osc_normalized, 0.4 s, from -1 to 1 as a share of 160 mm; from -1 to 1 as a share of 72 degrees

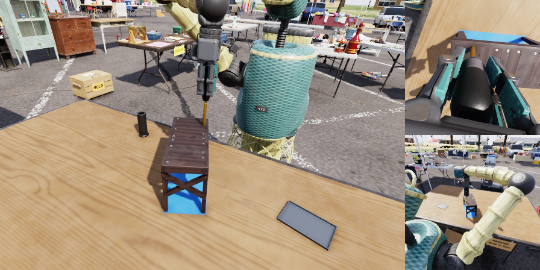R 632 -115 325, 1 -1 -100, 97 24 1, 33. Base. Camera 1244 162 564, -77 -36 -53, -45 89 5

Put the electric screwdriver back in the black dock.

[-0.001, -0.002, 0.059, 0.000, 0.000, 0.000, 0.58, 0.000, 0.000, 0.000]
